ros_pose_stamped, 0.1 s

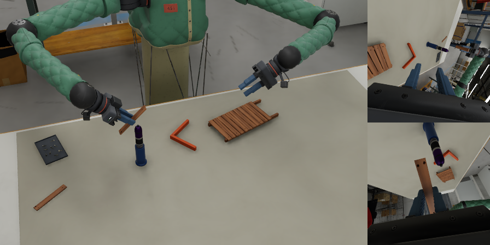R 814 -384 292, 0 72 -70, -100 2 2, 20. L 777 77 295, 1 -83 -56, 1 -56 83, 36. Base. Camera 1988 -552 1357, -70 22 -68, 29 96 1
right_pose: {position: {x: 0.8140, y: -0.3839, z: 0.2923}, orientation: {x: -0.643, y: 0.661, z: 0.280, w: 0.269}}
right_gripper: {position: 0.0198}
left_pose: {position: {x: 0.7770, y: 0.0772, z: 0.2946}, orientation: {x: 0.882, y: 0.005, z: 0.003, w: 0.470}}
left_gripper: {position: 0.0361}
base: {forward: 0.0000, left: 0.0000, turn_left: 0.000}

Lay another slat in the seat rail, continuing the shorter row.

right_pose: {position: {x: 0.8099, y: -0.3509, z: 0.3349}, orientation: {x: -0.542, y: 0.704, z: 0.366, w: 0.279}}
right_gripper: {position: 0.0147}
left_pose: {position: {x: 0.7993, y: 0.0398, z: 0.3321}, orientation: {x: 0.834, y: -0.001, z: 0.003, w: 0.552}}
base: {forward: 0.0000, left: -0.0001, turn_left: 0.000}
